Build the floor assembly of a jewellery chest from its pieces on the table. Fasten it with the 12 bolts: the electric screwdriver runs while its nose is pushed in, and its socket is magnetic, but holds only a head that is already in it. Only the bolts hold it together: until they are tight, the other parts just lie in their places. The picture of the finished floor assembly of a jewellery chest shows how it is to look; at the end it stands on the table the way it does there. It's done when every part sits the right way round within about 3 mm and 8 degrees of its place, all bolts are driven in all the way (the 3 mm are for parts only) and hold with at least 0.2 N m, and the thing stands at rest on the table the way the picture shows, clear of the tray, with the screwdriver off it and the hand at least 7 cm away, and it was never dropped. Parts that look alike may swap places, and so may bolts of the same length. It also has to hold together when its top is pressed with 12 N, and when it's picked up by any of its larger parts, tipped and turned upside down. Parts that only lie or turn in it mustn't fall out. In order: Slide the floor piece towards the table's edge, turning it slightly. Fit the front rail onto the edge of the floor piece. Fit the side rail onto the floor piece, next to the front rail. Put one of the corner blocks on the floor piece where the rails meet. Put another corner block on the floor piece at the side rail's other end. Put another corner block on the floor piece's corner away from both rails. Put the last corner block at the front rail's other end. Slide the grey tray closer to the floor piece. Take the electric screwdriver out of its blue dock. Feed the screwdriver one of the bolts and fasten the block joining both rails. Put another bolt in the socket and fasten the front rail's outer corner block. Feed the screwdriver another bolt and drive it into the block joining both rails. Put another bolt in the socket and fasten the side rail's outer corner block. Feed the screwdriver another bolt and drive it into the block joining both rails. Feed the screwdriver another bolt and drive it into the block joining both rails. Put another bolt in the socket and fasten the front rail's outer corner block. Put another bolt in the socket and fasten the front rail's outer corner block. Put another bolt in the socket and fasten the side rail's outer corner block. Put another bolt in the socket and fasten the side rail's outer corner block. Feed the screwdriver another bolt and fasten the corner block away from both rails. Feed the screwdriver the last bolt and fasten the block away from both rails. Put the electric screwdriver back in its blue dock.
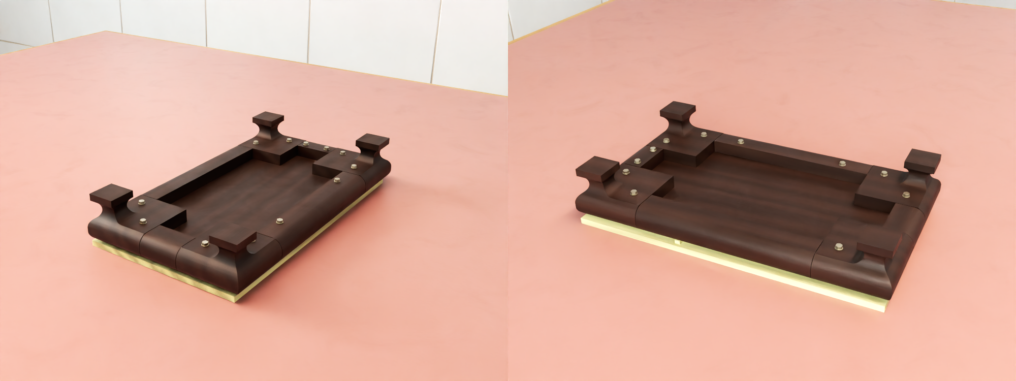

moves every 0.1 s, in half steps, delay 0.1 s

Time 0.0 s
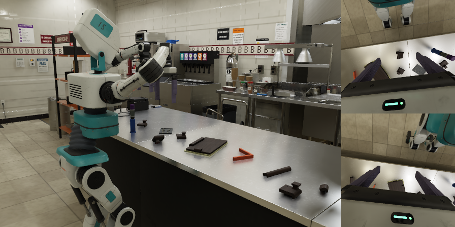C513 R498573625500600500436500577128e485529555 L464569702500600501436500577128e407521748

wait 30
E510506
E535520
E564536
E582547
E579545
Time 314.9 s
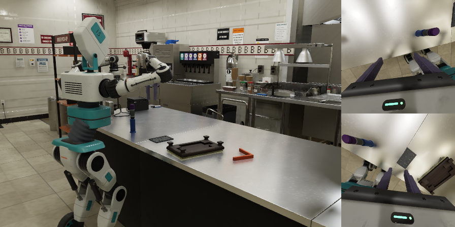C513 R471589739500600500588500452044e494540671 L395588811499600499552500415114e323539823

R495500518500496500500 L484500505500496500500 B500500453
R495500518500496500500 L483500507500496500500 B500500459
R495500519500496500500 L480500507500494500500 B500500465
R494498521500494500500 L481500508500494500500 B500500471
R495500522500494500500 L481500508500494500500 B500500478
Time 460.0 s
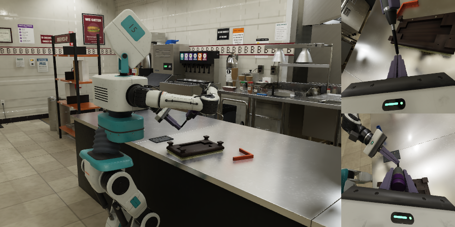C513 R534609696457571556589524538033e549570585 L519633716575566495459540418002e409584765

R497502501523462470500
R497502501520466473500
R497502501512480485500
R497502501504492495500
hold
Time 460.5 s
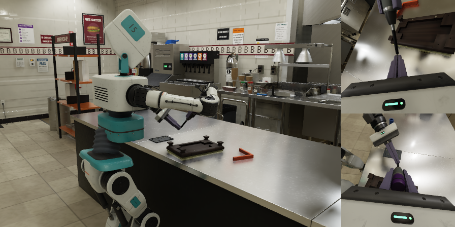C513 R534609696457571556578498562033e549572585 L519633716575566495459540418002e409584765

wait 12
R500500500
R503498497499500502500e501492498
R505498493496506505500
R506498489493512508500
R506500489493512508500
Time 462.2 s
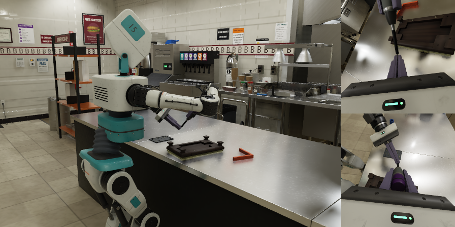C513 R534609696457570556579500561033e549571585 L520633715575566494459540418002e409584765

R505498493495512509500
R502500494495508507500 L500502500
hold
hold
hold
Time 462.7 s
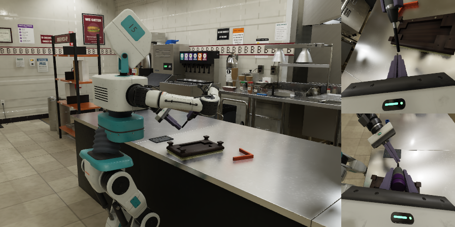C513 R535609694457571556584508554033e549571583 L520633716575566494459540418002e409584765

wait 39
R500496500499502502500
R498494506492514510500
R494492511484528522500
R493494508477538530500
R496498505473544535500
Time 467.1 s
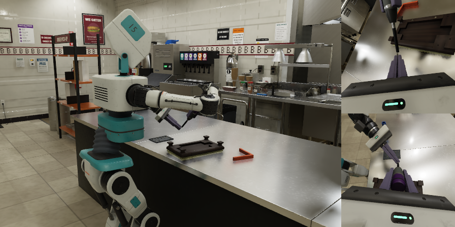C513 R534608695457571556588518544033e549570584 L520633716575566494459540418002e409584765

R497500503472548539500
R499500502472550539500
R500500500472548537500
R501500498472548537500
R498498499472546537500
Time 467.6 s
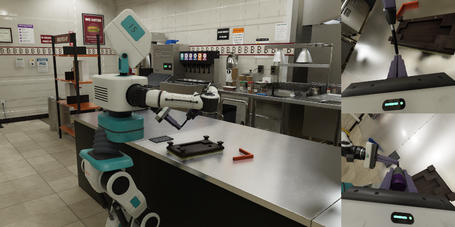C513 R534608696457571557583555494033e550568584 L520633716575566494459540418002e409584765

R498498499475542536500
R499498502477538530500
R500500500481530523500
R497500501499504502500e500492500 L498498499
R497500501515476482500
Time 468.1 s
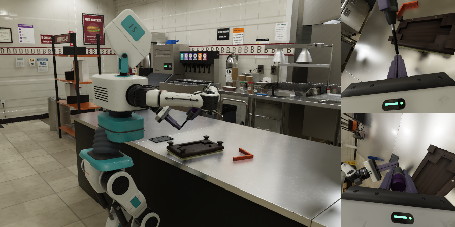C513 R533608696457571556554570453033e550566584 L520633716575566494459540418002e409584765

R499500502523462472500
R499502502524458468500
R499500502526458467500
R498500499526458467500
R500500500526458467500
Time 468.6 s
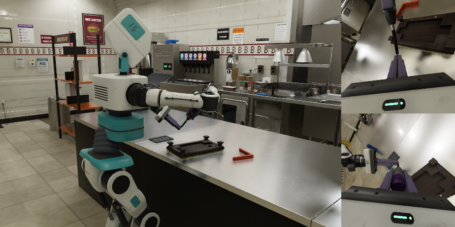C513 R533609696457571556580559487033e550567585 L519633716575566495459540418002e409583765

R500500500526458467500
R500500500525458466500
R498500499525460466500
R497500501524460468500
R500500500523460470500
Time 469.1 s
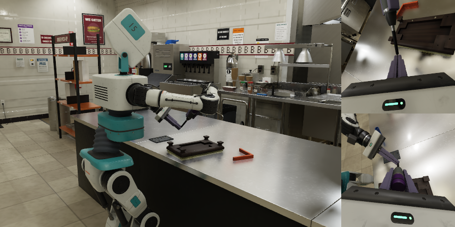C513 R533609696457571556590528533033e549570585 L520633715575566494459540418001e409583765

R500500500523462472500
R499500502520468473500
R499500502512480483500
L500500500
R500500500
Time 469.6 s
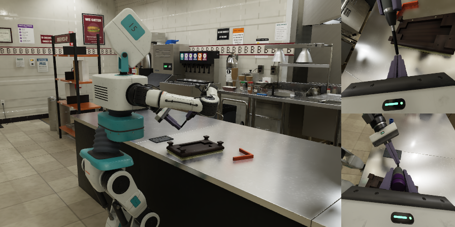C513 R534609696457571556578498562033e549572585 L519633716575566495459540418002e409583765

hold
hold
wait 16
L501500498500500500514
hold
hold
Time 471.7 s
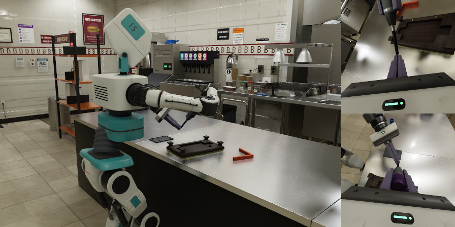C513 R534609696457571556578498562033e549572585 L520633716575566495459540418002e409583765

L500500500
hold
hold
hold
R501496498 L497500501
R503494497 L493498502
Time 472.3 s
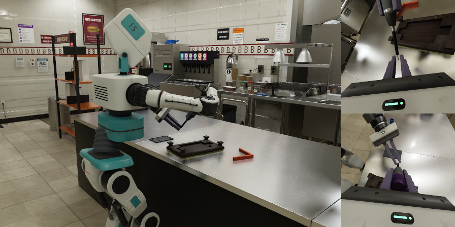C513 R533609697457571556578498562033e549572585 L520633716575566494459540418016e409583765

R504492495 L488496504
R509490493498502499500 L482500509501502504500
R518488491494508498500 L473506512502504511500
R530490492486514497500 L461514514506508519500
R541494493479520495500 L452524517509512529500
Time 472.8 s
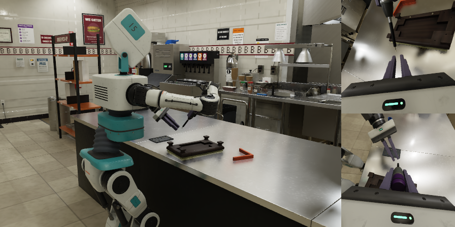C513 R537607695460573555581500559033e549571585 L514634718571570494455539420016e406581766

R549498494473528493500 L446532521508514537496
R555500494467534492500e505456534 L440536526510514544500
R559502495465536492500 L436534524511516546500
R560498498465536490500 L433534523511516548506
R561498496465536490500 L433534523511516546500
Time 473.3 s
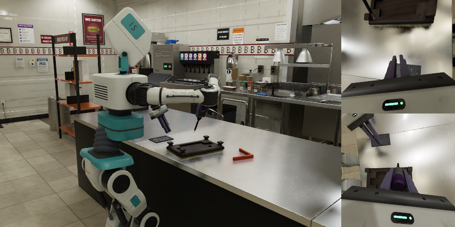C513 R551608693479590539594507532033e550561593 L498642724540592494432524431012e407571767

R561498494465536490500 L437534522512516544500
R558500493465534490500 L444534521511514540500
R555500494465534490500 L456532516508512532500
R548502496469530491500 L468530512505508523500
R537508496477524494500 L478526507504504514500
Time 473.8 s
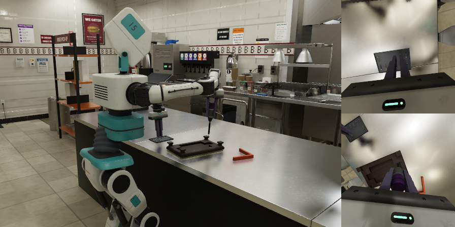C513 R567608691496599511600504497033e548552611 L484652729504600499419503442012e415569766

R527514497485516495500 L489518502
R516516497491508497500
R507512498496504499500 L500502500500500500500
R503506499
hold
